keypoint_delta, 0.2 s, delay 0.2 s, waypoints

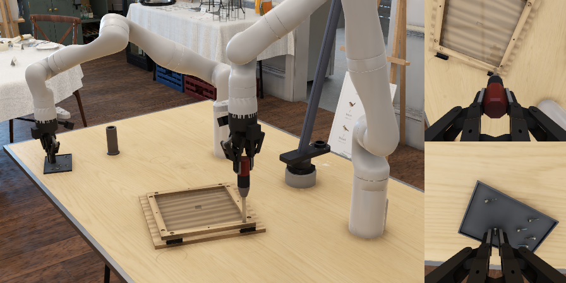R -587 792 1846, 0 100 0, 63 0 -78, 10. L 72 619 1376, 1 100 -2, 80 0 60, 32. Camera 821, -1 37 93, 100 2 0

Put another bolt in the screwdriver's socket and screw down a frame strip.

R498501498499499500499499501 L501503499491501496507501507
